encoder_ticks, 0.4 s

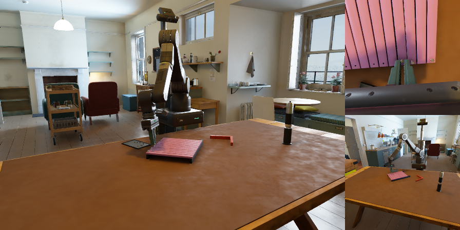R joints 44 58 77 10 44 -93, 435 -414 62, 10 7 -99, 67 -74 2, 6. Torso joints 490. Base. Camera 1463 -921 415, -84 51 -19, 52 85 -1
2547,2706,2924,2163,2552,987,6,490,0,0,2048

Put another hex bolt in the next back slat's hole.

2552,2711,2922,2164,2549,980,0,490,0,0,2048
